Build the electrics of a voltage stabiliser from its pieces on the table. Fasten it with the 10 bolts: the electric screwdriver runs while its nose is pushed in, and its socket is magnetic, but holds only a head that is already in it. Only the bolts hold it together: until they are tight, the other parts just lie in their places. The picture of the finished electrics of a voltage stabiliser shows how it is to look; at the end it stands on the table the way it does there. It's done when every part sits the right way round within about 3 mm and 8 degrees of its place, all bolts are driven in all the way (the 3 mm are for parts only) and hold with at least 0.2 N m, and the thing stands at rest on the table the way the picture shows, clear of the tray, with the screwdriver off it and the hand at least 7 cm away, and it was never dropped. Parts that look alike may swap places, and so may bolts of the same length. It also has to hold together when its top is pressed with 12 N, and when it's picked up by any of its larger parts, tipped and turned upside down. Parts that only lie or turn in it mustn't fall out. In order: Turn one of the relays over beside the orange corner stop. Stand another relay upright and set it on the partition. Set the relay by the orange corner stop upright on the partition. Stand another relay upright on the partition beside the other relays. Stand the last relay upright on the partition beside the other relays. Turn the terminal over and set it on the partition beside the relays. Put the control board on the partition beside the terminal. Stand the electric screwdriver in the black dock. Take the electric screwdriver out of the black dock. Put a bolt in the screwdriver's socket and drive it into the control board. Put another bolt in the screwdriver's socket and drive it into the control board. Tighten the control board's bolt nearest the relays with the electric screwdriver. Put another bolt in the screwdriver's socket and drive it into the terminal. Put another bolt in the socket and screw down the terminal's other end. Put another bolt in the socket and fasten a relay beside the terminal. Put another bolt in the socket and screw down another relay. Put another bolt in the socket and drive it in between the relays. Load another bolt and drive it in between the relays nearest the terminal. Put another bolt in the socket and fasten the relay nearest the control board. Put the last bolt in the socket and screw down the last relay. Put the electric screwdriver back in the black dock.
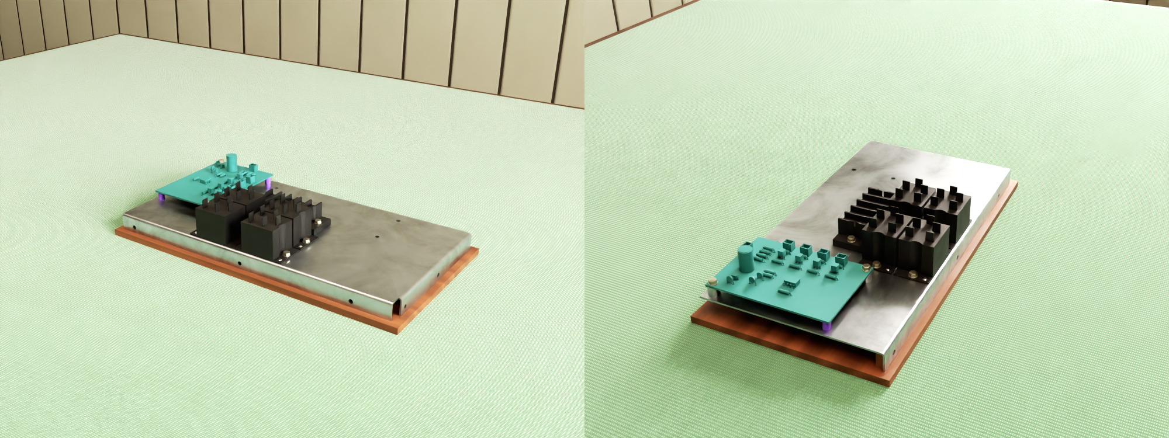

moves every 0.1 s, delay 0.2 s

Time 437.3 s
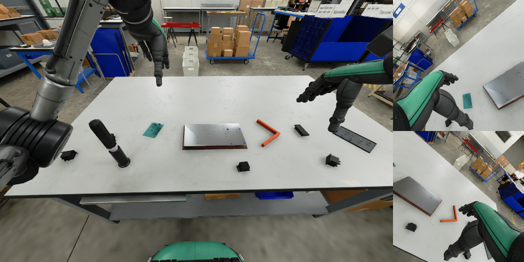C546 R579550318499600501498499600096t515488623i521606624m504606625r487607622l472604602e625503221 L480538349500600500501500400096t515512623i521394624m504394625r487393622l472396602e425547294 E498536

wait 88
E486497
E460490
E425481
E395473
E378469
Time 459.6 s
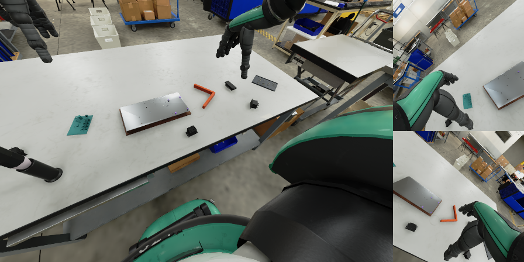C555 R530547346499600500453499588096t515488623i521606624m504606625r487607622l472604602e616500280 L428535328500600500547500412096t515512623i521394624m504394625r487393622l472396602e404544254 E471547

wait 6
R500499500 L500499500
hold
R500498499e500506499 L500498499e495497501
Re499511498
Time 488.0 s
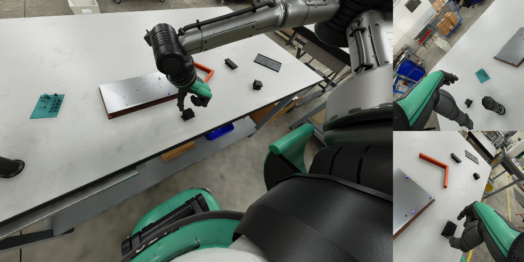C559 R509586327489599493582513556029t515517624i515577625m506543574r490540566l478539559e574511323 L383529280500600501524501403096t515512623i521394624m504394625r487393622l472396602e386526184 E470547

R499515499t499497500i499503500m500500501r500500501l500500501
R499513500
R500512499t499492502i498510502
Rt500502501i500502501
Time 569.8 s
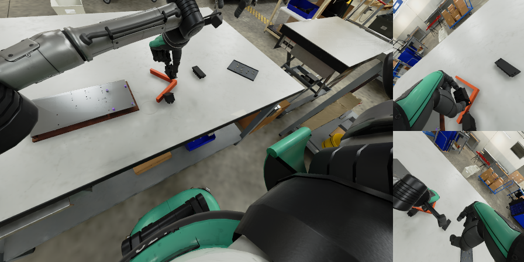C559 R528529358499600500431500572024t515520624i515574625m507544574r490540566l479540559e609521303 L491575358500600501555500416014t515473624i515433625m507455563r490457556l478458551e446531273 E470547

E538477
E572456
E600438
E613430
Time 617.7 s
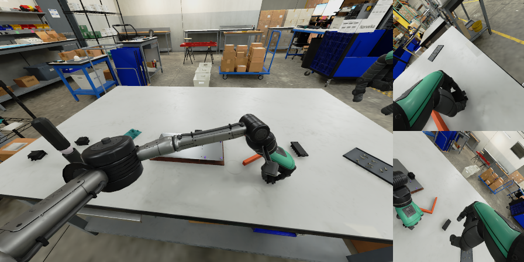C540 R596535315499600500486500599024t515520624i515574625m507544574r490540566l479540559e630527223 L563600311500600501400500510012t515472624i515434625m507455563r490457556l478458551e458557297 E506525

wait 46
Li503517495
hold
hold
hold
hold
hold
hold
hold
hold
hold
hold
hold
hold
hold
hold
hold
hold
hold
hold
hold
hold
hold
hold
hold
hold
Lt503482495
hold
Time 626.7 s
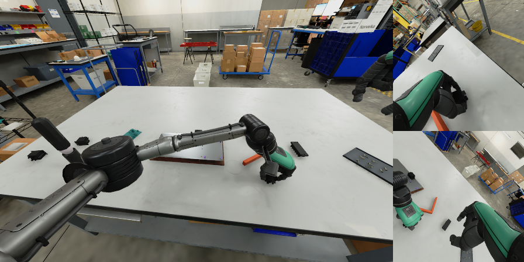C540 R596535315499600500486500599024t515520624i515574625m507544574r490540566l479540559e630527223 L563600311500600501400500510020t515477625i515429626m506456568r490460560l478460554e458557297 E506525

L500480499505500500500t500505500i500495500m500501503r500500502l500500502
L501485497511501499500r500500502
L500491497515501499500m500500501r500500502
L499495497517500498500l501500501
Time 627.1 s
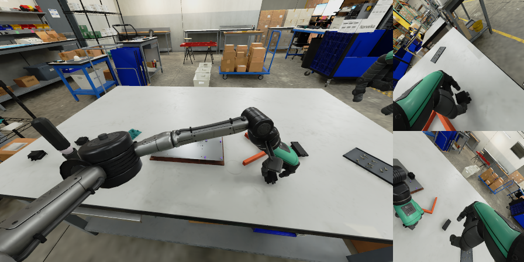C540 R596535315499600500486500599024t515520624i515574625m507544574r490540566l479540559e630527223 L563594311500600505400500510023t515480625i515426626m506457573r490460564l478460558e458554298 E506525

L499497497519500498500
L500498496519501498500
L500498496519501498500l500501501
L500498496519500498500e497494501
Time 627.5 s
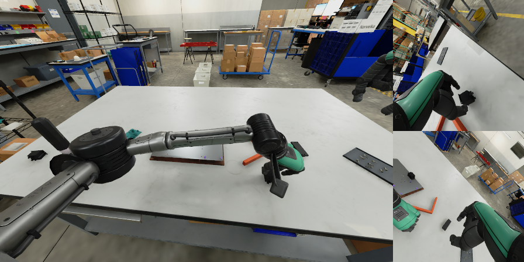C540 R596535315499600500486500599024t515520624i515574625m507544574r490540566l479540559e630527223 L563591310503595530401500511027t515482625i515424626m506457574r490460566l479460559e454551299 E506525

L500499495519500498500
L500499495519501498500
L499501495519501498500
L499501496519500498500
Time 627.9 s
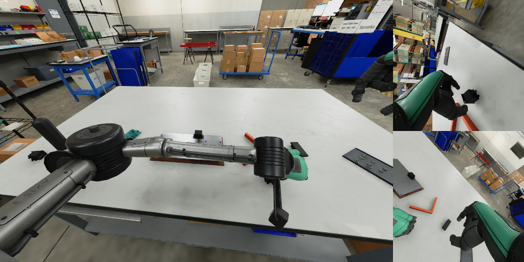C540 R596535315499600500486500599024t515520624i515574625m507544574r490540566l479540559e630527223 L564591310506583555401500511027t515482625i515424626m506457574r490460566l479461560e453550300 E506525

L499502495519500498500
L499502494518500498500
L499504491512500499500
L500506488
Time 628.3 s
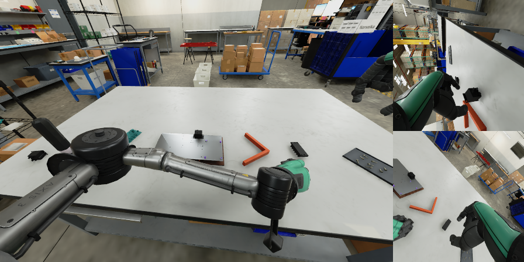C540 R596535315499600500486500599024t515520624i515574625m507544574r490540566l479540559e630527223 L563591309509568573401500512027t515482625i515424626m506457574r490460566l479461560e454552299 E506525

L500505490501500500500e503501500
hold
hold
hold
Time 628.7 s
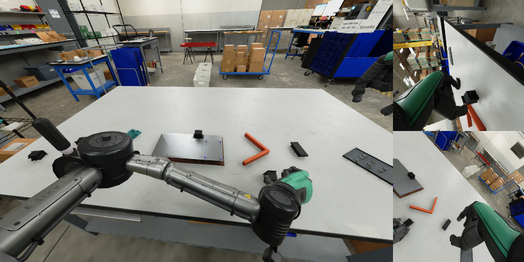C540 R596535315499600500486500599024t515520624i515574625m507544574r490540566l479540559e630527223 L563592305510559580401500512027t515482625i515424626m506457574r490460566l479461560e455554298 E506525

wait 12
L500503502t500497500i500503500
L501510506t500492499i500508499m500500499r500500499l500499499
L501515509500501500500t500485497i501514497m500500497r500500497l501500497
L500516509t500501500i500499500m500500501r500500501l501500500
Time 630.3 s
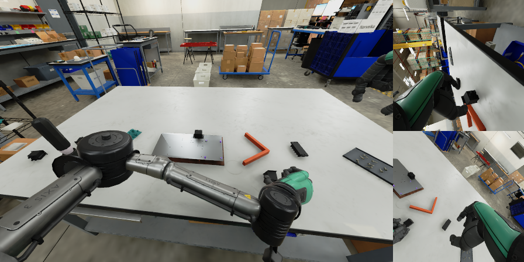C540 R596535315499600500486500599024t515520624i515574625m507544574r490540566l479540559e630527223 L563593305510559580401500512026t515482625i515425626m506457574r490460566l479461560e455554298 E506525

L499514508l500500501
L500512507t501509501i499492501r500500502
L501508504t500504500
Lt500501500
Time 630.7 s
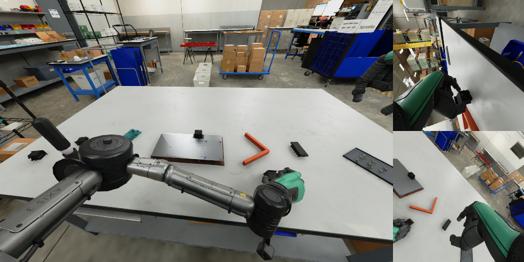C540 R596535315499600500486499599024t515520624i515574625m507544574r490540566l479540559e630527223 L563599308510559580401500513020t515477624i516429625m506457574r490460566l479461559e454557298 E506525

hold
L499499500t500497500i500502500
Lt500495500i500504500
Lt500495500i500504500
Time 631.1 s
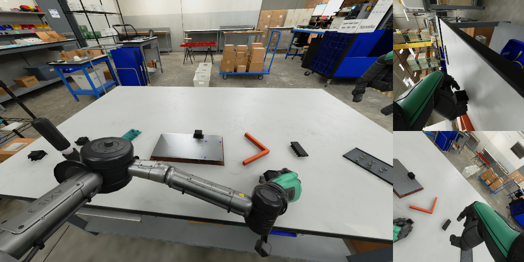C540 R596535315499600500486500599024t515520624i515574625m507544574r490540566l479540559e630527223 L564601309510559580401500513025t515481624i515426625m506457575r490460566l479461560e454558297 E506525

Lt500496500i500504500
Lt500496500i500504500
Li500504500
Lt500496500i500504500
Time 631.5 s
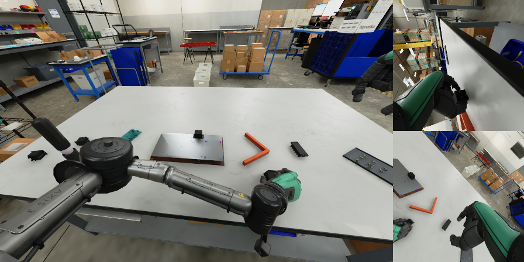C540 R596535315499600500486500599024t515520624i515574625m507544574r490540566l479540559e630527223 L563601309510559580401500513018t515476624i515430625m506457575r490460566l479461560e454558297 E506525

Lt500496500i500505500
Lt500499500i500502500
Lt500493498i501508498m500500498r500499498l500500499
Lt501486496i502514496m500500497r500500497l501500497
Lt501483495i502516495m500500497r500500497
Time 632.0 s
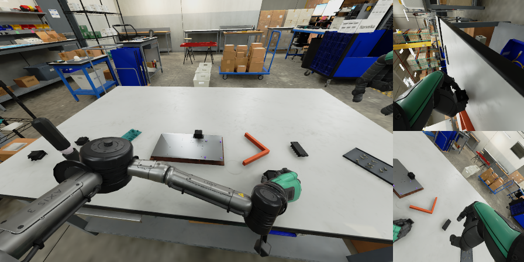C540 R596535315499600500486500599024t515520624i515574625m507544574r490540566l479540559e630527223 L563601309510559580401500513014t515473625i515433626m506457574r490460566l479461560e454558297 E506525

Lt501483495i502517495m500500497r500500497l501499497
Lm500500497r500500497
Lm500500497r500500497l500500498
Li503517495m500500497r500500497l500500498
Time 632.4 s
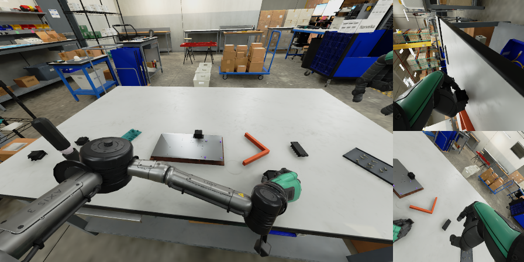C540 R596535315499600500486500599024t515520624i515574625m507544574r490540566l479540559e630527223 L563601309510559580401500513011t515472624i515434625m507456570r490460562l479460556e454558297 E506525

Lm500500497l500500498
Lm500500497r500499497l500499498
Lm500500497l500499498
Lm500500497l500499498
Lm500499498r500499499
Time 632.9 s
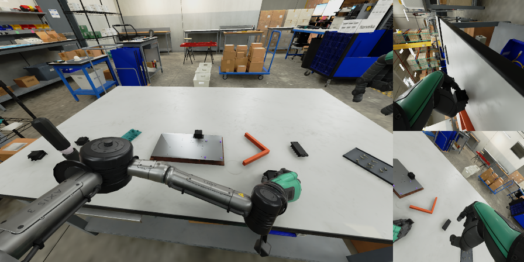C540 R596535315499600500486500599024t515520624i515574625m507544574r490540566l479540559e630527223 L563601310510559580401500513012t515472624i515434625m507456566r490460559l479460553e454558297 E506525

Ll500499499
Lm500499499r500499499
L500495500499499500500r499499499
L500489500496497500500r499499499
L501487501492493500500
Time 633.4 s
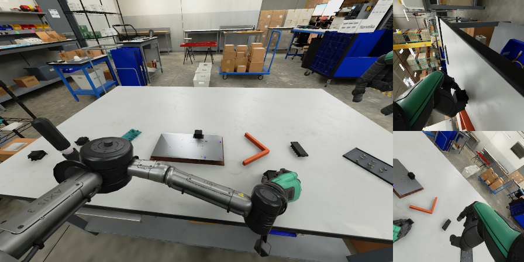C540 R596535315499600500486500599024t515520624i515574625m507544574r490540566l479540559e630527223 L563601309510559580401500513012t515472624i515434625m507455563r490458557l478458551e454558297 E506525

L502491502488490501500
L502494502485488500500r500499500e512497500
L501495501485487499500
L501495501485487499500
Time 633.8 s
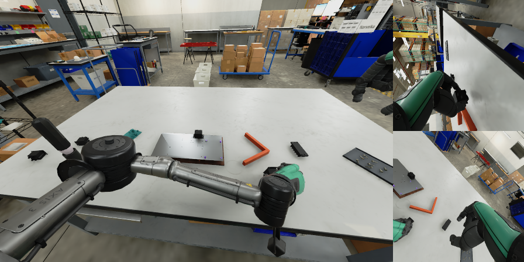C540 R596535315499600500486500599024t515520624i515574625m507544574r490540566l479540559e630527223 L564597310502570572400500502012t515472624i515434625m507455563r490458556l478458551e456557298 E506525

L501496501485488498500
L501496502485487497500
L500496502486487497500t502483495
L500496502486488496500
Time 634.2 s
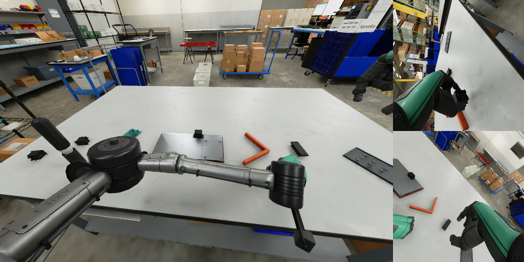C540 R596534315499600500486499599024t515520624i515574625m507544574r490540566l479540559e630527223 L564596310492584554401501483012t515472624i515434625m507455563r490457556l478458551e460557297 E506525

L500496502486488495500
L501496503486487495500
L500497502486487494500
L500497502487487493500
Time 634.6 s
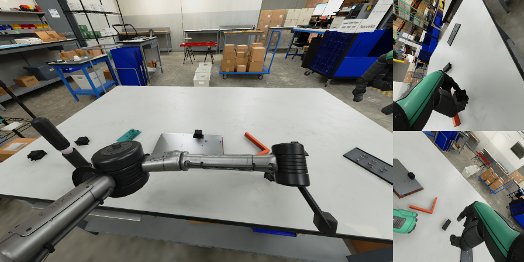C540 R596534315499600500486500599024t515520624i515574625m507544574r490540566l479540559e630527223 L564595310489594533406501465012t515472624i515434625m507455563r490457556l478458551e462559296 E506525

L499497502487488493500e497505498
L499497502488488492500
L498497502488487491500
L498498502488487491500
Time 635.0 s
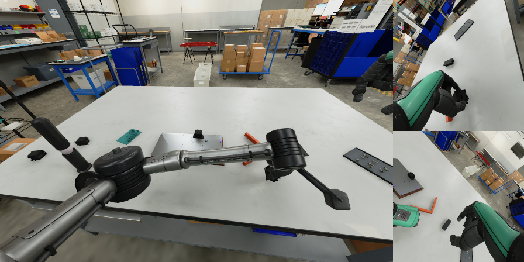C540 R596535315499600500486499599024t515520624i515574625m507544574r490540566l479540559e630527223 L564594311494599512414501448012t515472624i515434625m507455563r490457556l478458551e462562295 E506525

L498498502488488491500
L498498502489488490500
L498498501490487489500
L498498501490487489500
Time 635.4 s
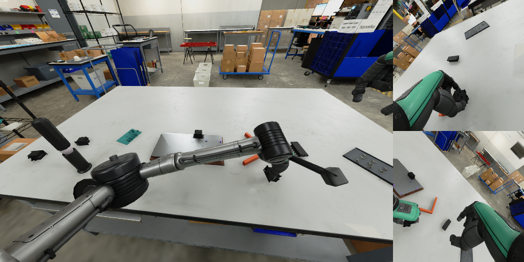C540 R596535315499600500486500599024t515520624i515574625m507544574r490540566l479540559e630527223 L564593311507600495426501433012t515472624i515434625m507455563r490457556l478458551e460566293 E506525

L497498501490488489500
L497498501491488488500
L497498501492487487500
L498499501492487487500
